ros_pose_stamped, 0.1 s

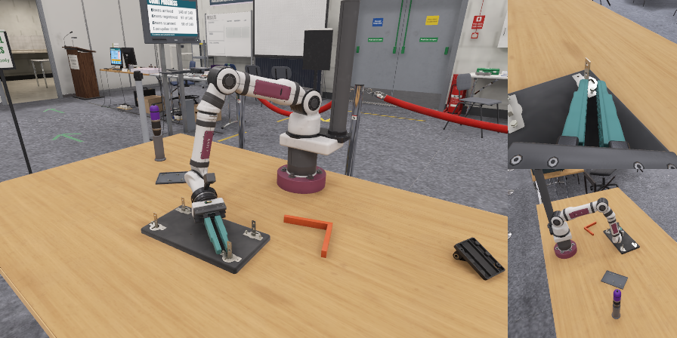R 472 67 789, 46 83 -33, 88 -48 1, 11. Camera 907 504 1232, -73 -57 -38, -62 79 0
pose: {position: {x: 0.4722, y: 0.0674, z: 0.7886}, orientation: {x: -0.701, y: -0.416, z: -0.500, w: 0.292}}
gripper: {position: 0.0112}

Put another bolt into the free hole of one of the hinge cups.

pose: {position: {x: 0.4715, y: 0.0667, z: 0.7966}, orientation: {x: -0.701, y: -0.416, z: -0.500, w: 0.291}}
